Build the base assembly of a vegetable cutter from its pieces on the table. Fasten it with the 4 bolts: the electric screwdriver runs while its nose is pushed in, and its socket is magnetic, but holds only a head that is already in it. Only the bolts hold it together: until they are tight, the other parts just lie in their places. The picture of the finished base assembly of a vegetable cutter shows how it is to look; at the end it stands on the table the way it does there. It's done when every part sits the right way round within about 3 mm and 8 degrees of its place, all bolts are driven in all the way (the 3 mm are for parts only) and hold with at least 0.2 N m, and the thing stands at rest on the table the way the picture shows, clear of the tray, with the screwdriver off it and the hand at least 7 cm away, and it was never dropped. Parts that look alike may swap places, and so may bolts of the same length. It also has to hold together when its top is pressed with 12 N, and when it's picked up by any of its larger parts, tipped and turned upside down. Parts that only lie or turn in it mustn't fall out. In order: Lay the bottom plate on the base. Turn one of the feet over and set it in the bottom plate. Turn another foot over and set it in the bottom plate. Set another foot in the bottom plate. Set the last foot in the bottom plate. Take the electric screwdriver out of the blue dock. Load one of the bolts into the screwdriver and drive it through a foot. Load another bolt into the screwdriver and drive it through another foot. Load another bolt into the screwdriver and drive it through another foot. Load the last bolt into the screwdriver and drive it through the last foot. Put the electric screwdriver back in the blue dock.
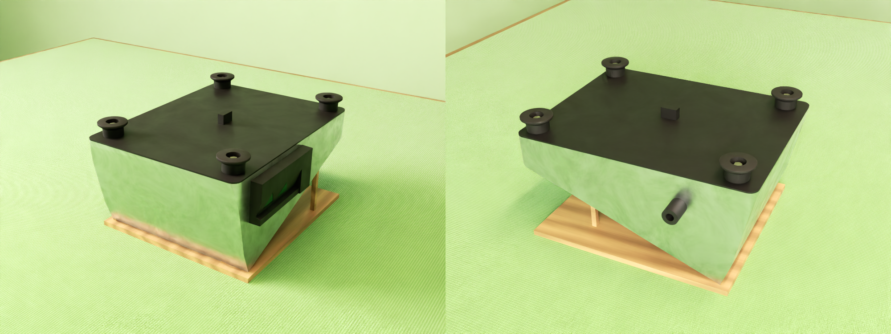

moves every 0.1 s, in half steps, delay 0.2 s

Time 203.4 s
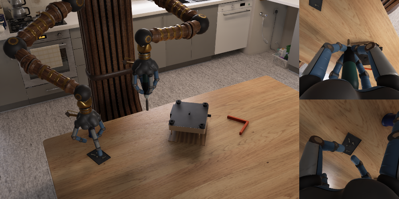C531 R416740556500600500589499546033t500469663i646500658m500521663r354500657e331625600 L490686587500600500458500591026t500523678i523500678m500477679r477499678e565623659

R501504504500466500500t500504500
R501502502500466500500t500506500
R499502502500464500500 Lt501485492i476495487r526499484
R499504504500464500500t500505500 Lt501485492
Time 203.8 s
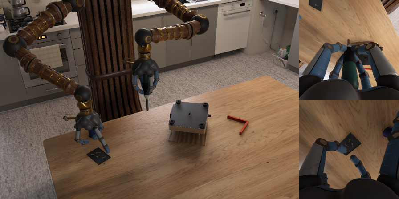C531 R416741556501600500570499571023t500476663i646500658m500518663r354500657e332622598 L490686587500600500458500591026t500523678i523500678m500477679r477499678e565623659

R501504504500464500500t500501498i499500500m500497498r501500501 Lt501485492
R501502502500466500500t500503497i497500503m500493496r504500504e516490488
R501502502500466500500t500501500i501500499m500500501r500500501 Lt501485492i476496486
R501502502498464499500m500502501r499500499 Lt501485492
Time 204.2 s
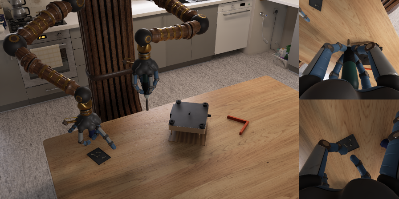C531 R416742557501600501548499588016t500481662i645500658m500517662r354500657e333621597 L489686588500600500458500591026t500522678i523500678m500477679r477500678e565623659

R501504502498464499500i501500499 Lt501485492
R501504502500464500500i502500498r499500499
R501504504500466500500
R499504504500466500500
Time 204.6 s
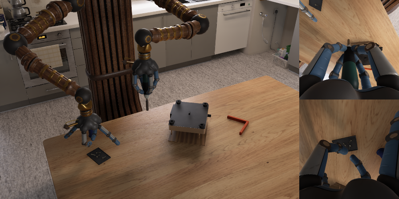C531 R416744556501600500521499598016t500482663i644500659m500517662r355500658e335619595 L489686588500600500458500591026t500522678i523500678m500477679r477500678e565623659

R499504502500466500500e515492490 Lt501485492
R501506502500468500500 Lt501485492
R501518502498474499500 Lt501485492
R499532504498484501500 Lt501485492
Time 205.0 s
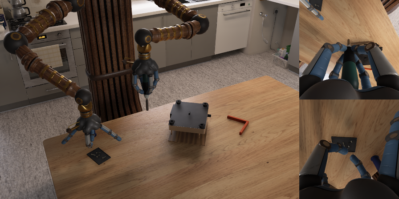C531 R416745556500600501495499600016t500482663i644500660m500518662r354500657e336617594 L489685588500600500458500591026t500522678i523500678m500477679r477500678e565623659

R498530501499492502500 Lt501485492
R499522502 Lt501485492
R499510502 Lt501485492
Lt501485492
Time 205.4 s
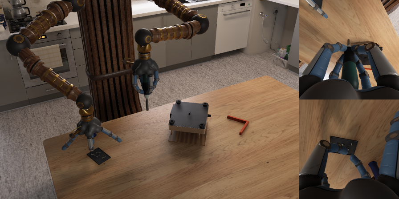C531 R415752556500600501483499599016t500482663i644500660m500518662r354500657e339620593 L489686587500600500458500591026t500522678i523500678m500477679r477500678e565623659

Lt501485492
Lt501485492
Lt501485492
Lt501485492
Lt501485492
Lt501485492
Lt501485492
Lt501485492
Lt501485492
Lt501485492
Lt501485492
Lt501485492
Lt501485492
Lt501485492
Lt501485492
Lt501485492
Lt501485492
Lt501485492
Lt501485492
Lt501485492
Lt501485492
Lt501485492
Lt501485492
Lt501485492
Lt501485492
Lt501485492
Lt501485492
Lt501485492
Lt501485492
Lt501485492
Lt501485492
Lt501485492
Lt501485492
Lt501485492
R501504502 Lt501485492
R503520503 Lt501485492
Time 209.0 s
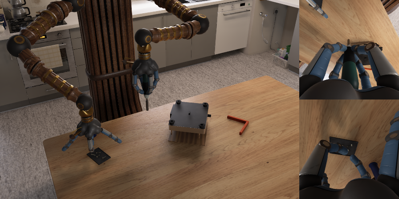C531 R415753556500600501484499599016t500482663i644500660m500518662r354500657e339621593 L489686588500600500458500591026t500522678i523500678m500477679r477500678e565623659

R505532505498500499500 Lt501485492
R503538505 Lt501485492
R501536504498502499500 Lt501485492
R501530504 Lt501485492
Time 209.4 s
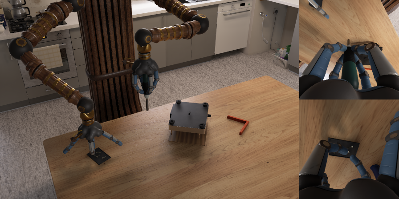C531 R416758557500600500484500599016t500482663i644500660m500518662r354500657e340624594 L490686588500600500458500591026t500522678i523500678m500477679r477500678e565623659

R503524505 Lt501485492
R503520503498500499500e517514498 Lt501485492
R503514503 Lt501485492
R502506501 Lt501485492
